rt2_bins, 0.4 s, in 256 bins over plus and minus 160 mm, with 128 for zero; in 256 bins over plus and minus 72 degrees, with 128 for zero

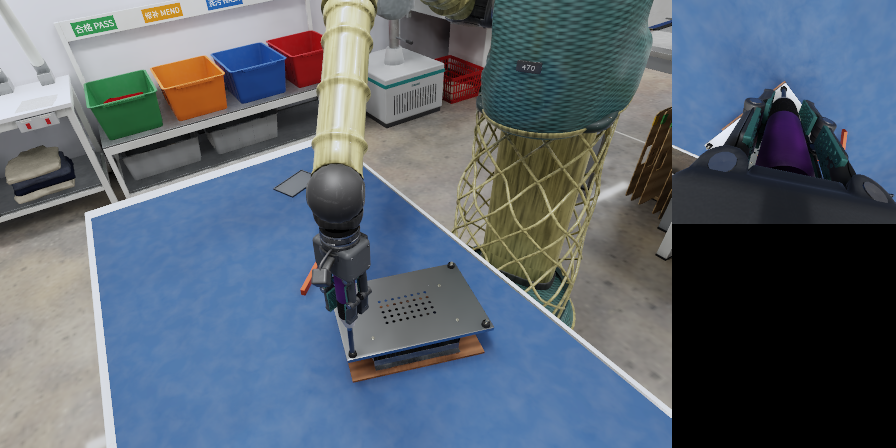R 936 -30 247, 2 0 -100, -8 -100 0, 35. Base. Camera 1325 318 831, -59 -53 -61, -61 78 -9

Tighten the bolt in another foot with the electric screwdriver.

0 129 128 128 128 128 98 198 128 128 128
